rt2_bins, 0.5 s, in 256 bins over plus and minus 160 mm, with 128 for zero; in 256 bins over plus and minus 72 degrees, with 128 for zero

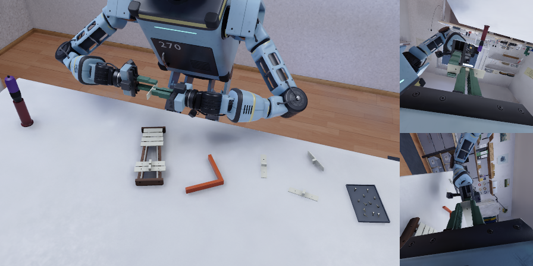R 360 -14 189, 0 100 -1, 0 1 100, 20. L 392 9 190, 0 -100 0, 100 0 0, 7. Base. Camera 1373 517 965, -70 -25 -67, -33 94 0

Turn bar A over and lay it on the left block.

0 128 128 128 128 128 128 161 128 128 128 128 128 128 255 128 128 128
